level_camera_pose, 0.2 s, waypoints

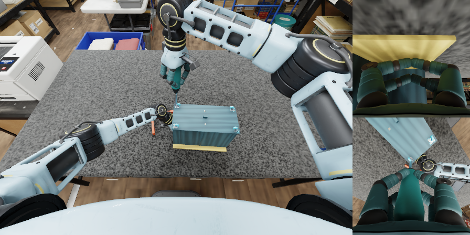R -4 364 386, -1 100 1, -73 0 -69, 6, tips 22 -11 128, 19 12 129, -19 5 127, -19 -8 128. L 61 686 345, 66 75 -5, 7 0 100, 0, tips 19 6 106, 19 -6 106, -19 -6 108, -19 5 108. Base. Head 0 58. Camera 1458, 0 85 53, 100 0 0
R499591346499600501427500431006t500500500i500500500m500500500r500500500 L515671336566575495507500600000t500500500i500500500m500500500r500500500 B500500500 E500500

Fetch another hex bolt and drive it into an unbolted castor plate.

R499591347499600501428500431000t496521488i500467478m500474480r500528479 L515673336567574495507501600000t500499501i500503499m500503497r500496497 B500499500
